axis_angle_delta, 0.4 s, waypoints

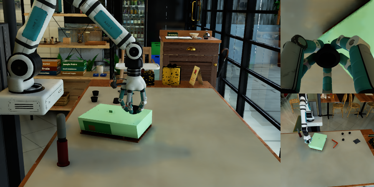R 516 -7 157, -1 0 -100, 34 94 0, 35, tips 0 -24 146, 24 -8 146, 15 21 146, -15 21 146, -24 -8 146. Base. Camera 534 -1257 573, 1 96 -27, 100 0 2

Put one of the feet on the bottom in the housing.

position: 0.3 0.6 0.0; rotation: 0.86 0.50 -0.01 0.4; gripper: 2.0; thumb: 0.0 1.3 -0.6; index: -1.7 0.5 -0.9; middle: -1.0 -1.4 -0.8; ring: 1.0 -1.4 -0.9; little: 1.7 0.6 -0.8
base: 0.0 -0.1 0.0
